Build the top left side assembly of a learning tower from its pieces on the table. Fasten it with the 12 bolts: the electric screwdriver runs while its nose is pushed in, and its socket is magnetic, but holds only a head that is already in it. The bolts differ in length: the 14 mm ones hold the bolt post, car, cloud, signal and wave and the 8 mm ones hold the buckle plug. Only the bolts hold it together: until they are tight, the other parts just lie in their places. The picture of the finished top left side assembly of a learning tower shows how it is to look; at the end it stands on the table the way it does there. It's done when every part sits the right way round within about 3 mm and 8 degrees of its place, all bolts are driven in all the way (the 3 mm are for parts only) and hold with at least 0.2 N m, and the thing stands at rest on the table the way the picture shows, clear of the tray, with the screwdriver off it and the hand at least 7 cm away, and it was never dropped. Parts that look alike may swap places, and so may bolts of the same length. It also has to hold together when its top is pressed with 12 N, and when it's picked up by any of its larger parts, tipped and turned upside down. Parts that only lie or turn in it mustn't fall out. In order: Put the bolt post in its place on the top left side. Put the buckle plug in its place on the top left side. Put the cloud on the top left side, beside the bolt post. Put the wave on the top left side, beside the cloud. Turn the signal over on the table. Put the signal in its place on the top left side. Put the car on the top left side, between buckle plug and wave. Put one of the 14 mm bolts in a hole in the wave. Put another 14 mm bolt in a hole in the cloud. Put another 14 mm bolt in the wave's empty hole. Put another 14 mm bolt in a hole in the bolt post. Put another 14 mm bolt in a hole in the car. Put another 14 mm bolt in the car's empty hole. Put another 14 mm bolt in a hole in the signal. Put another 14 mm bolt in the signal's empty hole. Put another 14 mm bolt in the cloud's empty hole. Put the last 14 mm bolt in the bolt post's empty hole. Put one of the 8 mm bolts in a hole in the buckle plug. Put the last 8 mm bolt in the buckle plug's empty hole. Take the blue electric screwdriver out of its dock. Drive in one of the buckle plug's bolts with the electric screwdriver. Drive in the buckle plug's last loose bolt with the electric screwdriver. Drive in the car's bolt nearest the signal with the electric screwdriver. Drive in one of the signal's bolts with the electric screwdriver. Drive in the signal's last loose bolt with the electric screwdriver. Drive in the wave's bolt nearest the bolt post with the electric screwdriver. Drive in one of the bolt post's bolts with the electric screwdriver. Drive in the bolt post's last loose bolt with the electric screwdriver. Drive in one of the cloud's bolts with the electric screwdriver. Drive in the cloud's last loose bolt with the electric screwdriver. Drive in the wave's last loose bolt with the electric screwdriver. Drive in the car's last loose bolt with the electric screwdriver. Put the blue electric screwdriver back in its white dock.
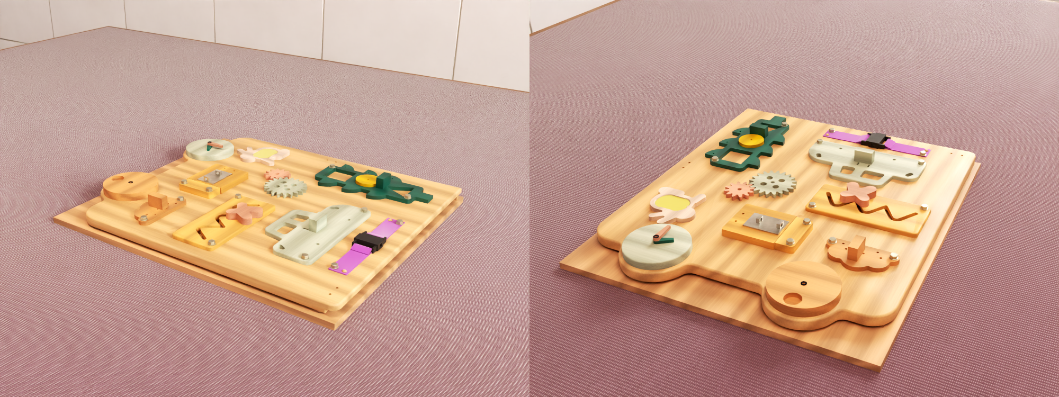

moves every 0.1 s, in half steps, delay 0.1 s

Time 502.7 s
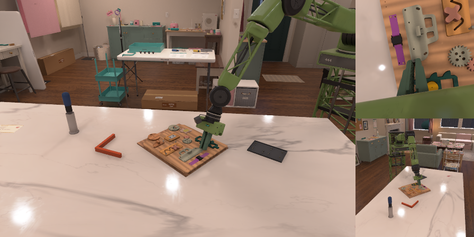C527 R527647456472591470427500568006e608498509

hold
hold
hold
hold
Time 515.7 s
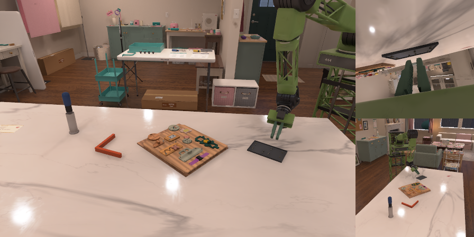C527 R609641469456554429585500448011e614494500

hold
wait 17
R498502497
R494504492
R490510482
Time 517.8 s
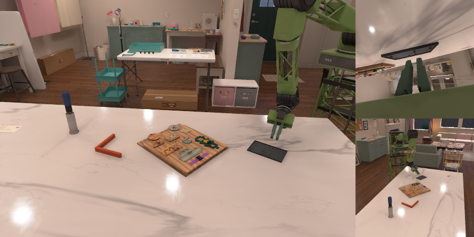C527 R609641468456554428585500448011e614494500

R487514473500502500500
R483518468
R483518468
R484516477
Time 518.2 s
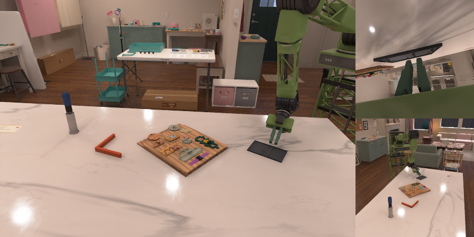C527 R605645462456554429585500447011e616497495

R490514485
R494512492
R497508495
R499506498
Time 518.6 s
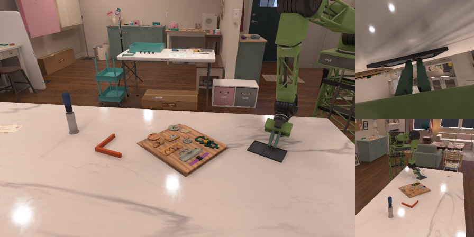C527 R604648460456554429585500447011e616499494

hold
hold
R500502500500500500489
hold
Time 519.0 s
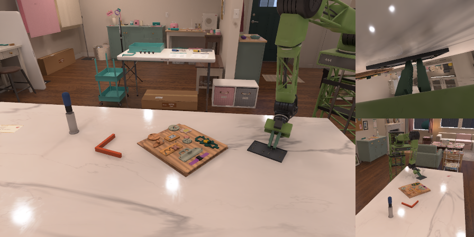C527 R604648460456554429585500447006e616500494

hold
hold
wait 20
R500498500
R502492499
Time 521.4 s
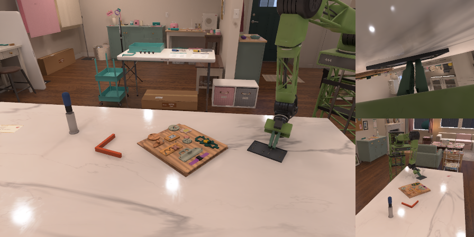C527 R604648460456554429585500447006e616499494

R501484497
R497470499
R493460500500496500500
R482458498499490503500
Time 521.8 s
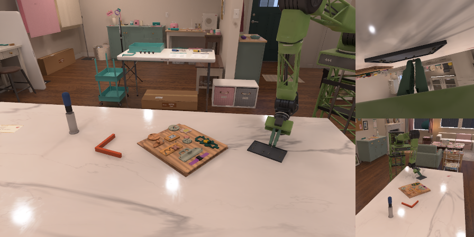C527 R603642460456554428585500448006e617493496

R468466492499482506500
R453478488498472508500
R445490486498464511500
R437498485500458517500
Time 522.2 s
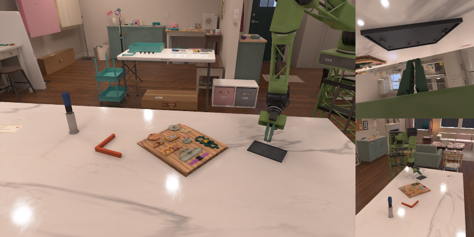C527 R594637457467551421594505465006e612489506

R434500481501454523500
R433500480503452527500
R432500481506450530500
R431500484509450535500
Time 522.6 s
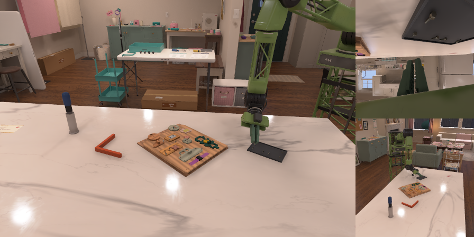C527 R579637453488549414597525500006e606492516

R429500485511450538500
R431498484514450539500
R432498485515452540500
R435500486516454542500
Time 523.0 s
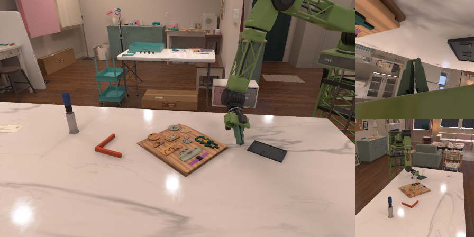C527 R564637450505557418578549538006e603495520

R436502488517454544500
R437502485518454545500
R438502484520456547500
R438502484521458546500
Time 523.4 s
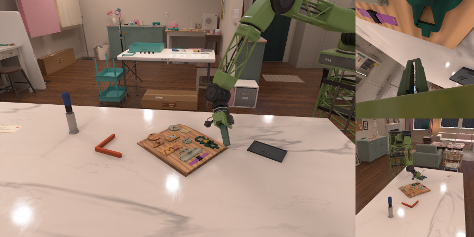C527 R550637447511570429539562568006e603498519

R438502486521458546500
R436500488521458546500
R433500487523458545500
R433500487524460546500
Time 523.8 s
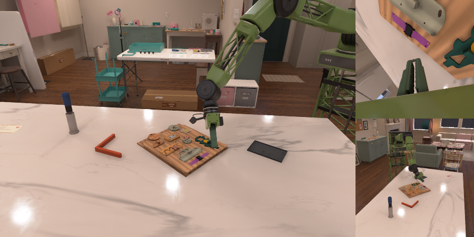C527 R536637444505583445494555583006e604501514

R435502486524460546500
R435500486524458546500
R434502484524458546500
R437506485523460545500
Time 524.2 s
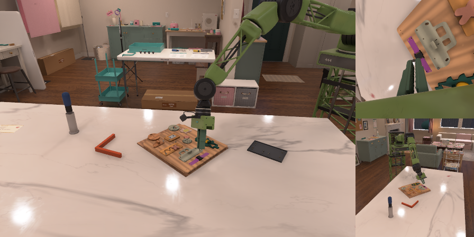C527 R521637441490591460451530582006e606506508

R442512486522464543500
R449520489519470535500
R462528490515478526500
R477530494508488516500
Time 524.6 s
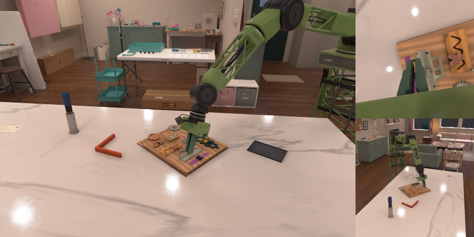C527 R509641438475592469428504570006e606515504

R489520495503494508500
R497510499
hold
hold
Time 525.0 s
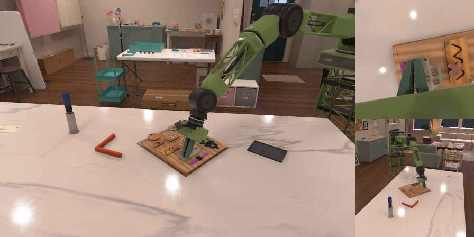C527 R508644438472591470426500568006e606518503

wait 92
R500502500
R502504499
R502506499
R501508497
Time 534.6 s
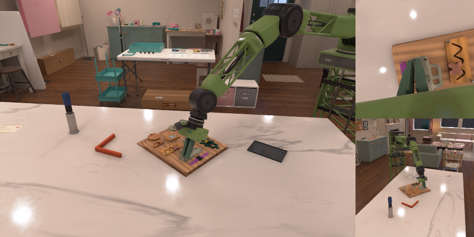C527 R508644438472591470426500568006e606518503

R501508497
R500506500
R500504500
R500504500
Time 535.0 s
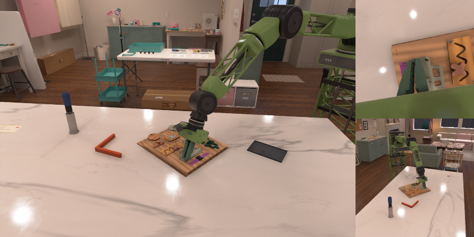C527 R508646438472591470426500568006e606519503

R500504500
R500504500
hold
R500506500
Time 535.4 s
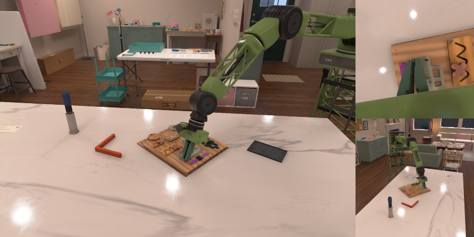C527 R508646437472591470426500568006e606520503

hold
hold
hold
R500504500
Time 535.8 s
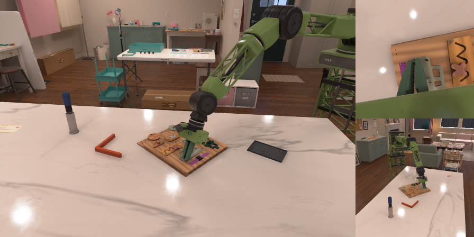C527 R508646437472591470426500568006e606520503

hold
hold
hold
hold
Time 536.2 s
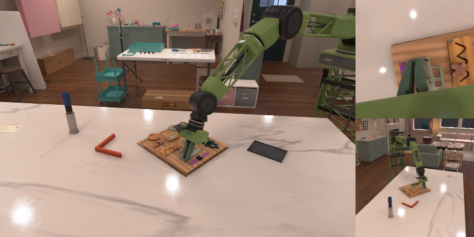C527 R508646437472591470426500568006e606520503

hold
hold
hold
hold
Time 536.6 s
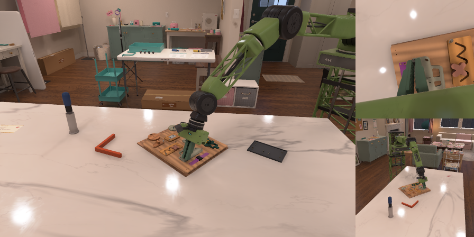C527 R508646437472591470426500568006e606520503

hold
hold
hold
hold
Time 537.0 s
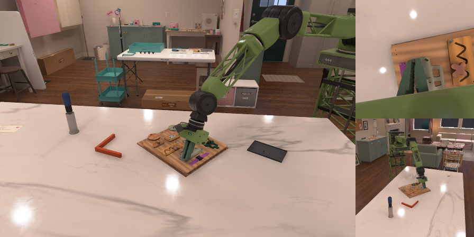C527 R508646437472591470426500568006e606520503

hold
hold
hold
hold
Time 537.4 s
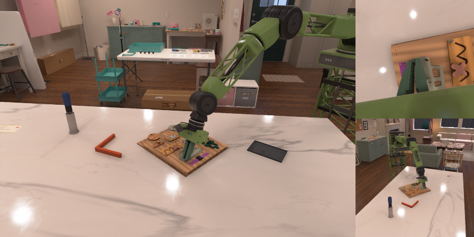C527 R508646437472591470426500568006e606520503

hold
hold
hold
hold
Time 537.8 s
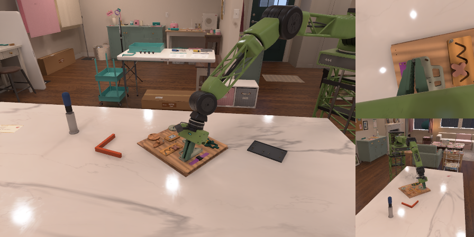C527 R508646437472591470426500568006e606520503

hold
hold
hold
hold
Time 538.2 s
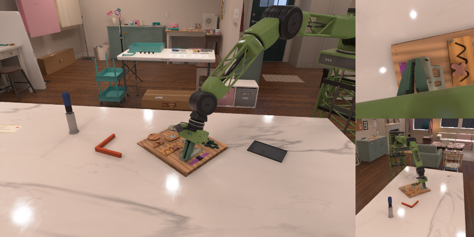C527 R508646437472591470426500568006e606520503

hold
hold
hold
hold
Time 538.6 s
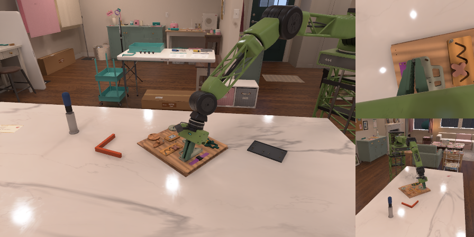C527 R508646437472591470426500568006e606520503

hold
hold
hold
hold
hold
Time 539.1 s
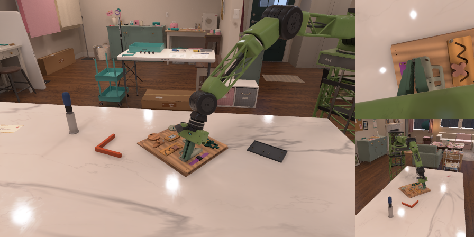C527 R508646437472591470426500568006e606520503

hold
hold
hold
hold
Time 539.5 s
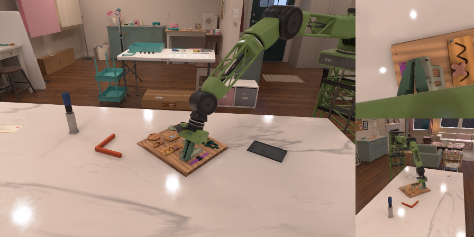C527 R508646437472591470426500568006e606520503

hold
hold
hold
hold
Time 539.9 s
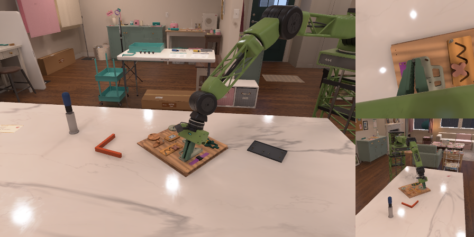C527 R508646437472591470426500568006e606520503

hold
hold
hold
hold
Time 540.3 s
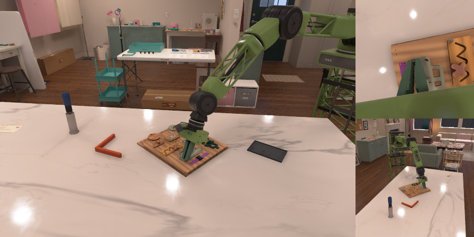C527 R508646437472591470426500568006e606520503

hold
hold
hold
hold
hold
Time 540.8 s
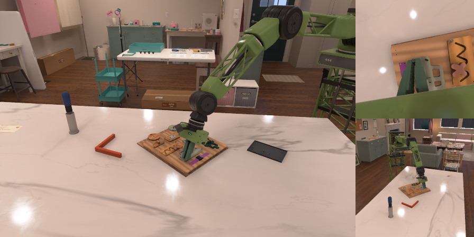C527 R508646437472591470426500568006e606520503

hold
hold
hold
hold
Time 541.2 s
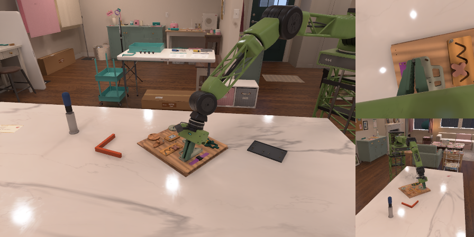C527 R508646437472591470426500568006e606520503

hold
hold
hold
hold
hold
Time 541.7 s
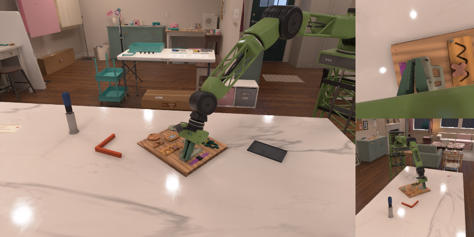C527 R508646437472591470426500568006e606520503

hold
hold
hold
hold
hold
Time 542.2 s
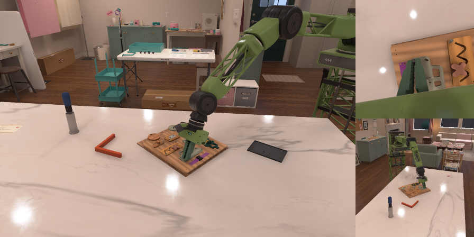C527 R508646437472591470426500568006e606520503

hold
hold
hold
hold
hold
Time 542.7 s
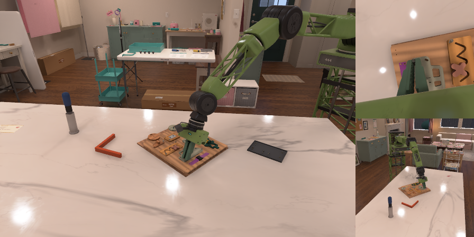C527 R508646437472591470426500568006e606520503

hold
hold
hold
hold
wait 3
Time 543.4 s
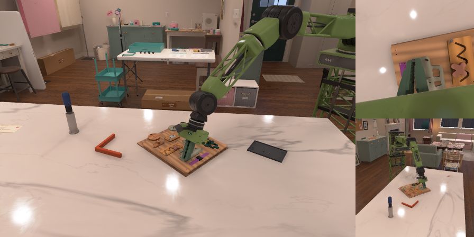C527 R508646437472591470426500568006e606520503

hold
hold
hold
hold
hold
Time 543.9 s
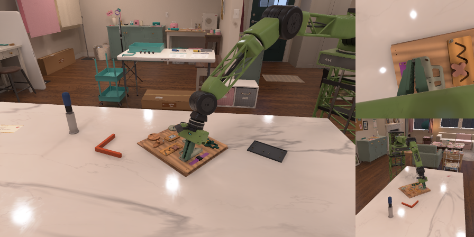C527 R508646437472591470426500568006e606520503

hold
hold
hold
hold
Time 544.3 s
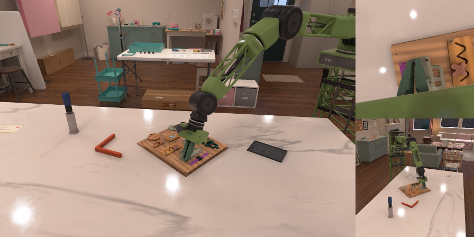C527 R508646437472591470426500568006e606520503

R502502499
R502500499
hold
R502500499500500500514
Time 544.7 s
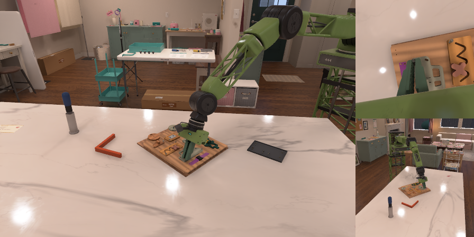C527 R508646437472591470426500568006e606520503

R502500499500500500503
R500498500
R497492502
R498476501
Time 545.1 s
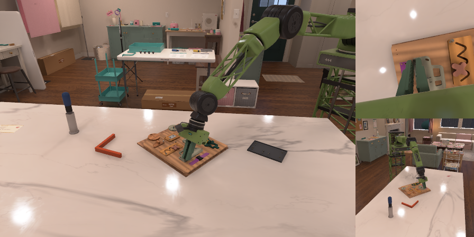C527 R508645437472591470426500568008e606519503

R499456498
R497448499500500500503
R500454500
R500468500
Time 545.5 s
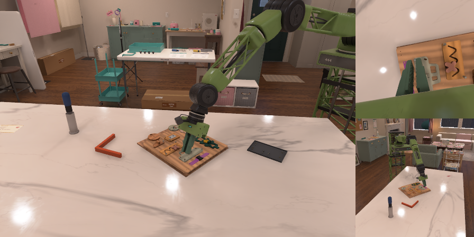C527 R508635437472591469426500568011e607511504

R500486500
R500496500
hold
hold
hold
